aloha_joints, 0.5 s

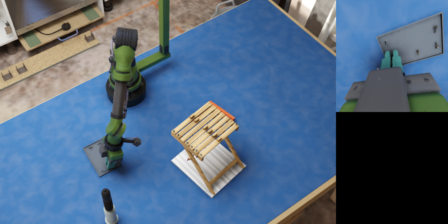R joints 17 27 -21 123 -10 32 61, 275 -241 21, -4 -19 -98, -98 21 0, 8. Camera 1139 -574 1605, -48 33 -81, 57 82 0
[0.290, 0.474, -0.370, 2.140, -0.178, 0.553, 1.057, 0.09]

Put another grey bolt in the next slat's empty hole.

[0.296, 0.481, -0.364, 2.142, -0.175, 0.540, 1.051, 0.10]
